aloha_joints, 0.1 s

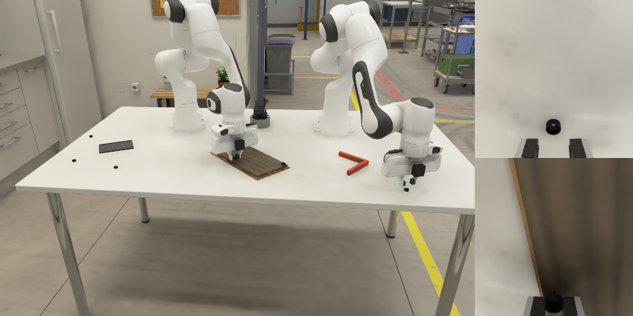R joints 29 26 7 135 -10 19 7, 462 -60 798, 0 0 -100, -60 80 0, 15. L joints 10 40 -29 115 34 33 -23, 614 559 795, 0 0 -100, -34 94 0, 27. Camera 1842 161 1439, -90 -14 -42, -14 99 -3
[0.179, 0.702, -0.499, 2.016, 0.600, 0.575, -0.394, 0.34, 0.501, 0.458, 0.116, 2.360, -0.166, 0.328, 0.120, 0.19]

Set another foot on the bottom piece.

[0.161, 0.733, -0.477, 2.001, 0.617, 0.554, -0.404, 0.34, 0.506, 0.474, 0.110, 2.357, -0.171, 0.314, 0.124, 0.12]
